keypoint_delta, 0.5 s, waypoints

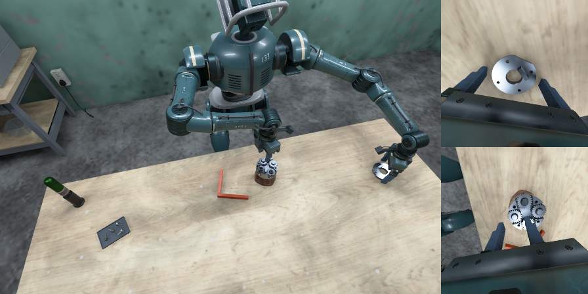R 140 770 530, 1 100 1, 43 0 -90, 42. L 673 888 509, 0 100 0, 39 0 92, 110. Base. Camera 907, -4 80 60, 100 5 0

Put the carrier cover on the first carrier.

R500496500500499501500500501 L500504500485501462516500536
